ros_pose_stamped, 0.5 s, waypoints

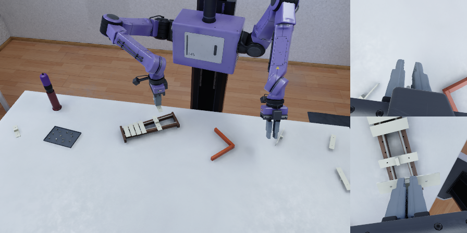R 463 -122 141, 1 -1 -100, -80 -61 0, 7. L 506 396 145, 47 16 -87, 33 -94 0, 16. Base. Camera 1349 275 1040, -66 -23 -72, -32 95 -1
right_pose: {position: {x: 0.4629, y: -0.1219, z: 0.1412}, orientation: {x: 0.896, y: -0.444, z: 0.005, w: 0.003}}
right_gripper: {position: 0.0068}
left_pose: {position: {x: 0.5059, y: 0.3956, z: 0.1449}, orientation: {x: -0.952, y: -0.161, z: -0.255, w: 0.042}}
left_gripper: {position: 0.0161}
base: {forward: 0.0000, left: 0.0000, turn_left: 0.000}

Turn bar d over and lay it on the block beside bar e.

right_pose: {position: {x: 0.4544, y: -0.1493, z: 0.1418}, orientation: {x: 0.882, y: -0.472, z: 0.005, w: 0.003}}
right_gripper: {position: 0.0043}
left_pose: {position: {x: 0.5284, y: 0.3648, z: 0.1461}, orientation: {x: -0.957, y: -0.131, z: -0.256, w: 0.034}}
base: {forward: 0.0040, left: 0.0003, turn_left: 0.142}
